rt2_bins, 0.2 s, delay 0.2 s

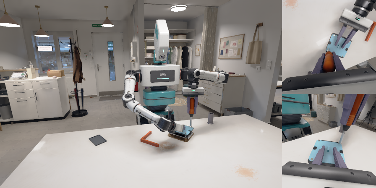R 409 44 65, -60 67 -44, 75 66 0, 35. L 414 116 175, 0 0 -100, -32 -95 0, 31. Base. Camera 1289 -387 535, -96 17 -24, 18 98 -2

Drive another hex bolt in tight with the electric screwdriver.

0 128 128 128 128 128 128 185 123 133 127 128 128 128 213 128 128 128
